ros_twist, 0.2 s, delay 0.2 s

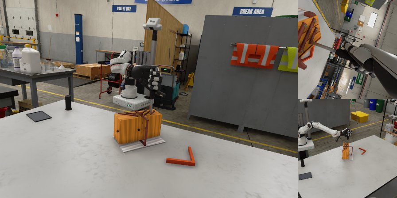R 632 660 300, 46 84 -30, -86 50 9, 0, tips 92 136 113, 31 50 89, 8 54 78, -17 56 79, -41 61 67. Base. Camera 1332 1049 503, -81 -51 -30, -56 82 10

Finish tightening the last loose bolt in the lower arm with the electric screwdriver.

twist: {linear: {x: 0.001, y: 0.001, z: -0.003}, angular: {x: 0.00, y: 0.00, z: 0.00}}
gripper: {position: 0.000}
thumb: {thumb_x: 0.000, thumb_y: 0.000, thumb_z: 0.000}
index: {index_x: 0.000, index_y: 0.000, index_z: 0.000}
middle: {middle_x: 0.000, middle_y: 0.000, middle_z: 0.000}
ring: {ring_x: 0.000, ring_y: 0.000, ring_z: 0.000}
little: {little_x: 0.000, little_y: 0.000, little_z: 0.000}
cmd_vel: {linear: {x: 0.000, y: 0.000}, angular: {z: 0.00}}
